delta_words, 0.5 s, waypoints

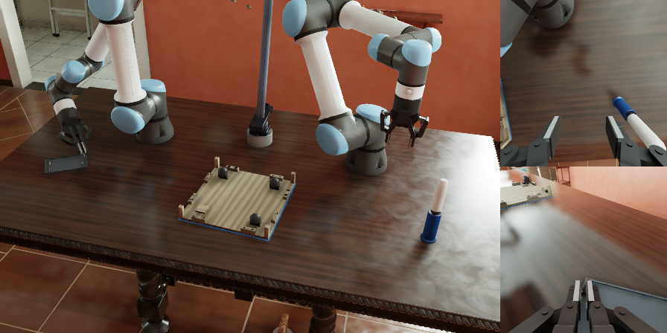R -613 1013 1619, 44 56 -70, -85 0 -53, 6. L 448 798 1325, 0 100 0, 94 0 -33, 56. Camera 1075, 0 56 83, 100 -1 0

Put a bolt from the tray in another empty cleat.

R right 75 up 43 near 81 tipaway 8 ccw 5 tipleft 6 close 6 L right 0 tipaway 0
